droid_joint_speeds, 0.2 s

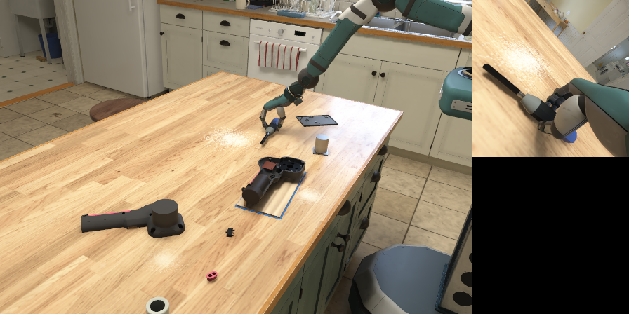R joints -10 67 85 -8 0, 691 121 20, 0 0 -100, 99 17 0, 26, tips 14 24 124, 24 65 125, 6 66 125. Torso joints 698. Base. Camera 85 1429 653, 44 -76 -47, -85 -52 4

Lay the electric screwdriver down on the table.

[0.00, 0.01, -0.02, 0.01, 0.00, 0.88, -0.013, -0.101, 0.047, 0.009, 0.055, 0.022, 0.003, 0.044, 0.026, 0.000, 0.000, 0.000, 0.00]
